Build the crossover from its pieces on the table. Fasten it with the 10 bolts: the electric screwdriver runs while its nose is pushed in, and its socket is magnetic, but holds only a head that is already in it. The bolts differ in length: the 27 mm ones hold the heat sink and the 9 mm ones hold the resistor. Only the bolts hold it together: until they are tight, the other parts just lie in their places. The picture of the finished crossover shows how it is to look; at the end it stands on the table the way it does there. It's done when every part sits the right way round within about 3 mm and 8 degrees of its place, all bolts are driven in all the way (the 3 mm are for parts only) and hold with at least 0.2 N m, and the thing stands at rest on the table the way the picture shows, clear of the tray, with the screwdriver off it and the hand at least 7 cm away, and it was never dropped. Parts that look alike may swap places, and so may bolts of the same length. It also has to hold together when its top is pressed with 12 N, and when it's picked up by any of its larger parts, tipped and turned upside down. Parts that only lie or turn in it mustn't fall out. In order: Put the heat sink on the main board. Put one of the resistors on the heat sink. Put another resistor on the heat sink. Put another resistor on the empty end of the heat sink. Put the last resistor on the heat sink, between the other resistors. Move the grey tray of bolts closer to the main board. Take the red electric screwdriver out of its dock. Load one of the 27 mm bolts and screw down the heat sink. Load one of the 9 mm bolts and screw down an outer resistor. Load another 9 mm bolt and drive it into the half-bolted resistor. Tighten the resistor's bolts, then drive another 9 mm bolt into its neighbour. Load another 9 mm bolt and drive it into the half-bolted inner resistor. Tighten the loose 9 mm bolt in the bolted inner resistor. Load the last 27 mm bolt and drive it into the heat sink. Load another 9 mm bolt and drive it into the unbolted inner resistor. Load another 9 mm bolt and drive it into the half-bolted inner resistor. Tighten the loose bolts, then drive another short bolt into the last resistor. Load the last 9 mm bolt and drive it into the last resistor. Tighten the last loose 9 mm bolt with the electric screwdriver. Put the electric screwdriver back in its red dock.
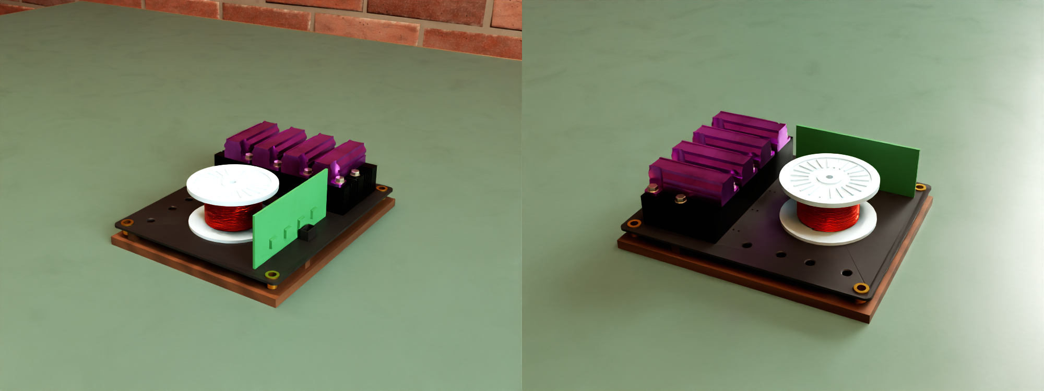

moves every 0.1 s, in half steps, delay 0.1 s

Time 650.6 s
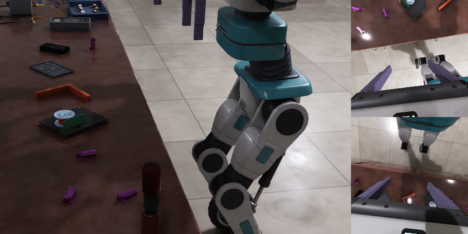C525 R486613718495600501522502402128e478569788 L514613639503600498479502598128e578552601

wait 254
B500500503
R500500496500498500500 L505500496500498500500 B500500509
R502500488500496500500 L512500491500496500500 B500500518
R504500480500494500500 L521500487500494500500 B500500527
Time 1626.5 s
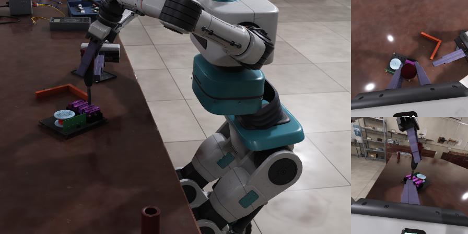C525 R440665673507528404400498492000e476630800 L436650652460591507522502597037e503587583

R444502419508470502500e421488374 L497514501
R450504425510470503500
R456508430508474502500
R466516433506478501500
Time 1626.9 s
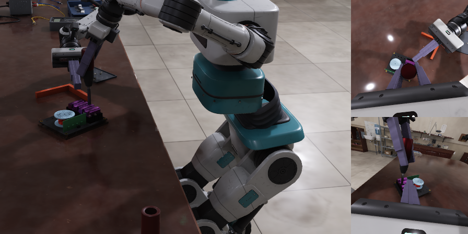C525 R429665656529534411405497468000e458628773 L435651653460591507522502597037e502587583

R478520436506480501500
R497528439504486500500
R508532445502492501500 L500512500
R508526461
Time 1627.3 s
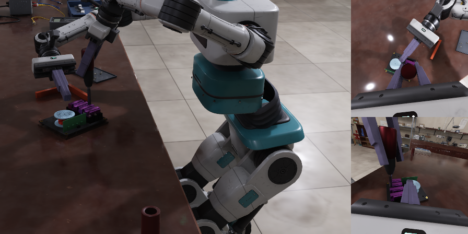C525 R425669641543538418412499453000e454632744 L435651653460592507522502597037e502587583

R506516476
R503512490 L498514499
R502510496
R500510500
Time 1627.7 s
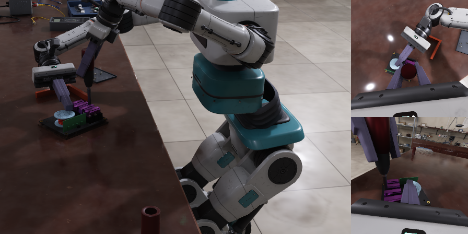C525 R427674635544538419412499452000e455635738 L436651653460591507522502597037e502587583

R497508501
hold
hold
R500506500
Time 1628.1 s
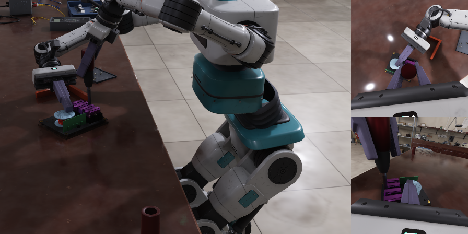C525 R427674635544538418412499453000e455636738 L436651652460591507522502597037e502587583

hold
hold
hold
L498514499
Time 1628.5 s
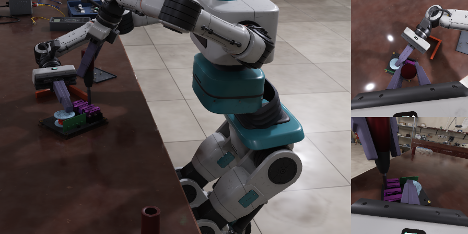C525 R427674635544538418412499453000e455636738 L436651652460591507522502597037e502587583

hold
hold
L500512500
hold
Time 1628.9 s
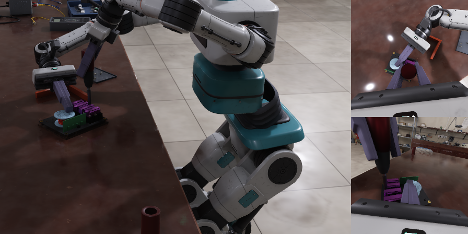C525 R427674635544538418412499453000e455636738 L436651652460591507522502597037e502587583

hold
hold
hold
hold
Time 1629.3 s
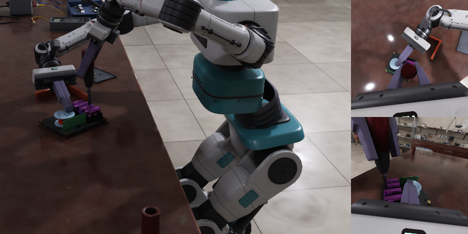C525 R427674635544538418412499453000e455636738 L436651653460591507522502598037e502587583

hold
hold
hold
hold
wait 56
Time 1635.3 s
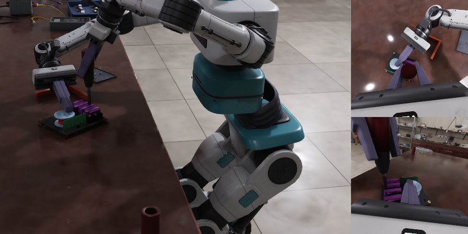C525 R427674635544538418412499453000e455636738 L436651652460591507522502597037e502587583

hold
hold
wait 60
L500510500
L498504499
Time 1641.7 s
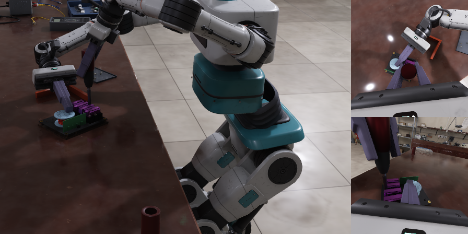C525 R427674635544538418412499453000e455636738 L436651653460591507522502597037e502587583

L500492500
L500478500
L498466492
L495458477
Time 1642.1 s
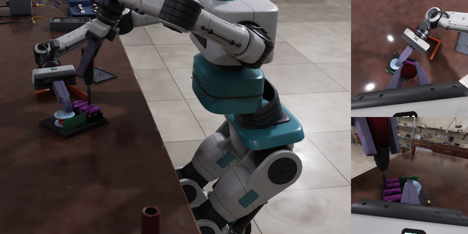C525 R427674635544537418412499453000e455636738 L435648652460591507522502597037e503587583

L492472461
L490490449
L492510457e519510478
L496524475
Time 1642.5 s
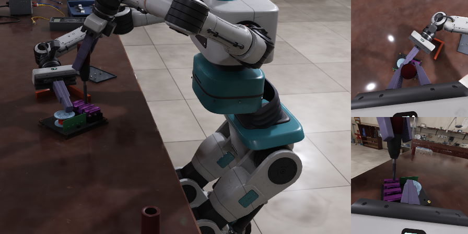C525 R427674635544538418412499453000e455636738 L434644643460591508522502597037e507587579

L499524490
L499520497
L500512500
L499506502
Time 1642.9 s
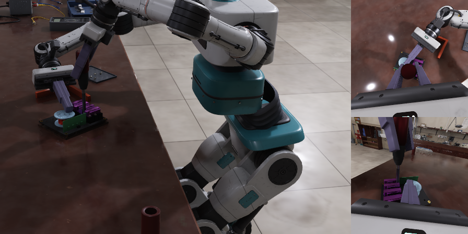C525 R427674635544538418412499452000e455636738 L433649641460591507522502597037e508589577

L500504500
L500504500
L500506500
hold
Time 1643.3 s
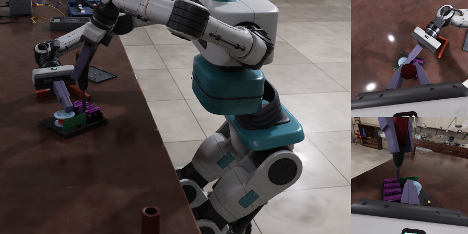C525 R427674635544538418412499452000e455636738 L433649641460591507522502597037e507589577

hold
L500508500
hold
L500508500
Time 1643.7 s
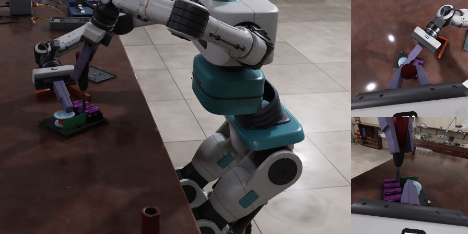C525 R427674635544538418412499452000e455636738 L433650641460591507522502597037e507590577

L500508500
L500510500
hold
L498510499
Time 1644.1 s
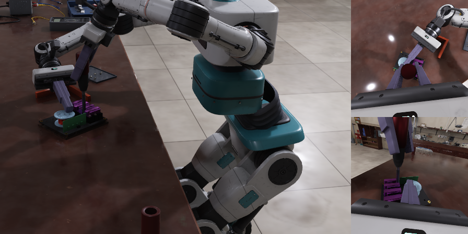C525 R427674635544538418412499453000e455636738 L433650641460591507522502597037e507590577

L499510497
L501508498
hold
L498510499
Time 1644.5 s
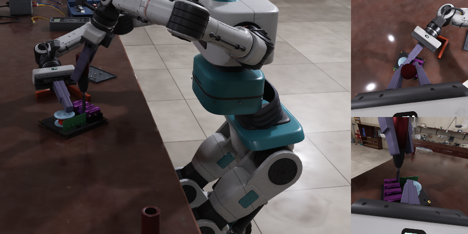C525 R427674635544538418412499452000e455636738 L433650641460591508522502597037e507590576

L498512499
L499514497
L501516498
L500516500
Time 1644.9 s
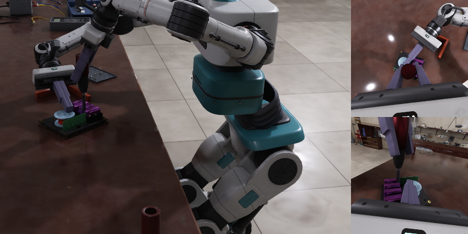C525 R427674635544538418412499452000e455636738 L433651641460591508522502597037e507590576

L500516500
hold
hold
hold
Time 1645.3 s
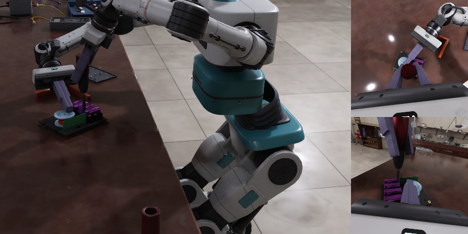C525 R427674635544538418412499452000e455636738 L433651641460591507522502597037e507590576

hold
hold
hold
hold
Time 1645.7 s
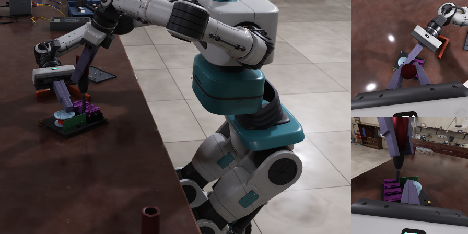C525 R427674635544538418412499452000e455636738 L433651641460591507522502598037e507590576

hold
hold
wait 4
L500510500
L500506500
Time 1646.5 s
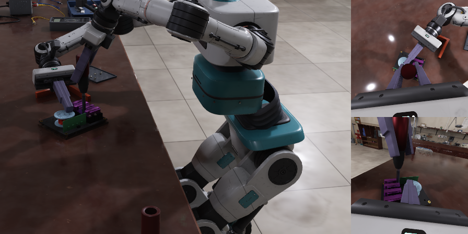C525 R427674635544538418412499452000e455636738 L433651641460591507522502597037e507590576

L500502500
L500500500
hold
hold
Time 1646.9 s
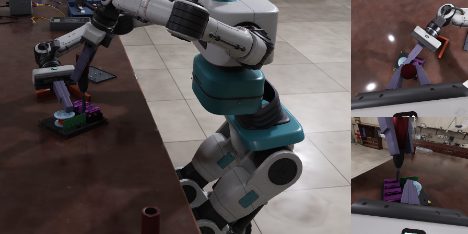C525 R427674635544538418412499452000e455636738 L433650641460591507522502597037e507590576

hold
hold
hold
hold
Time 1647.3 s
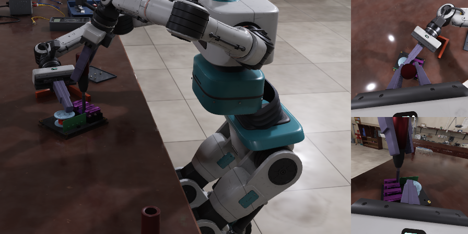C525 R427674635544538418412499452000e455636738 L433650641460591507522502597037e507590576

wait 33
L500502500
L501494498
L501480498
L501454498
R500504504 L504436505498502499500
R497498510 L511432529500508500500e503468520
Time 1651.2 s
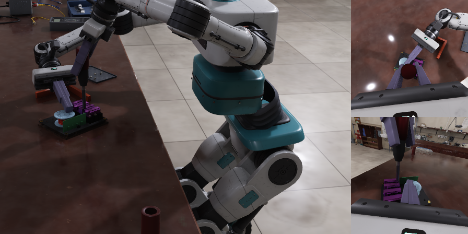C525 R427674635544538418412499452000e455636738 L433644641460591508522502597037e508589577

R492488518502500501514 L520434555500516500500
R486474538504500500509 L527442576500520500500
R484466558507500499500 L531458588500520500500
R487466582514500499500e495452563 L534476592500522500500
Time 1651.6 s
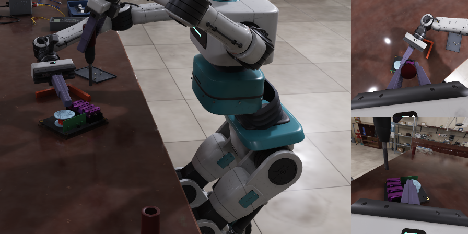C525 R425671641543540419412500453000e454634742 L438631654462591512534502594037e507582582

R491468600522500498500 L532496584500522500500e481484538
R496470607526502498500 L522520560500516500500
R499474609529502498500 L515534535502510501500
R499486609533502498500 L506536515
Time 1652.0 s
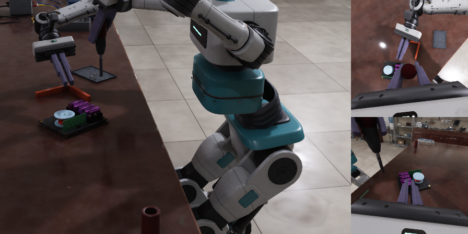C525 R423664663542552426411508455008e454621757 L444632670463592517547502588037e503579590

R499488609535504499500 L501520503
R504490612538506501500
R508492614541506500500 L502500501500502500500
R513494612543508501500
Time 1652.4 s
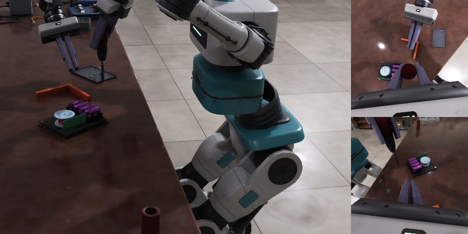C525 R423662691539573444409522465008e460607773 L444636671464591518548502588037e501581590

R515496613545508502500e533446539
R516500616544510504500 L501498498
R516504616547512505500
R519508618551514507500e534476542
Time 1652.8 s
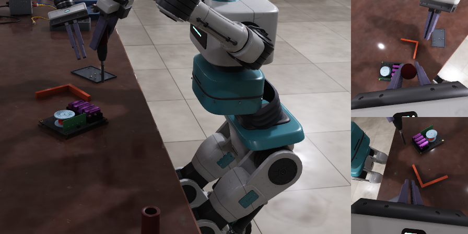C525 R426663713534587464406528479008e466599781 L444636671464591518548502588037e501582590

R522512617552516510500e534490546
R525518616554518514500
R529524609557522517500e533494536
R535542590561524522500e520510529
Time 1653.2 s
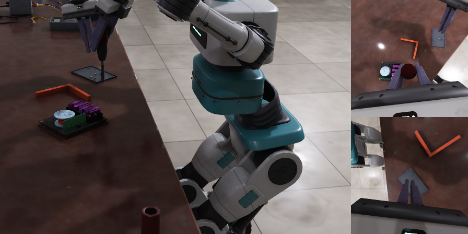C525 R432668741520598502402520507008e477594794 L444636671464591518548502588037e502582590

R534556562558522523500
R525558516539514517500
R516552484520506509500e472516476 L500500500
R506540485507502504500
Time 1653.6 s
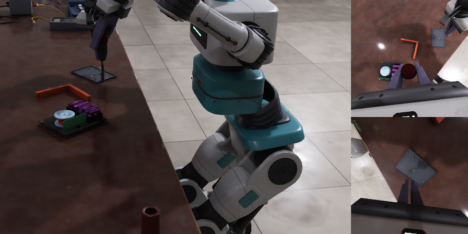C525 R437679748509595529402503521008e476595794 L444636671464591518548502588037e502581590

R500526496e489520499
R500510500500500500500
hold
hold
